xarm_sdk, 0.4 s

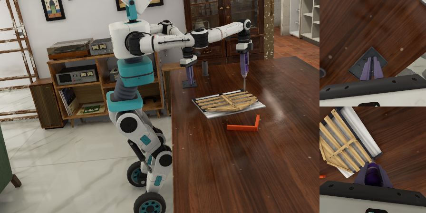R 625 -234 139, 0 -1 -100, 70 71 0, 35. L 396 83 30, 0 0 -100, -77 -63 0, 8. Base. Camera -128 -1794 663, 14 92 -37, 97 -20 -13
right.set_servo_cartesian([625.4, -233.9, 139.0, -179.7, 0.1, 135.4])
right.set_gripper_position(234)
left.set_servo_cartesian([396.1, 82.9, 29.8, -179.8, -0.2, -50.6])
left.set_gripper_position(54)
base.move(0.0, 0.0, 0.0)

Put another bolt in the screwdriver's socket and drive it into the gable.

right.set_servo_cartesian([625.4, -233.9, 134.3, -179.7, 0.1, 135.4])
right.set_gripper_position(3)
left.set_servo_cartesian([402.1, 74.7, 32.8, -179.8, -0.1, -50.6])
left.set_gripper_position(127)
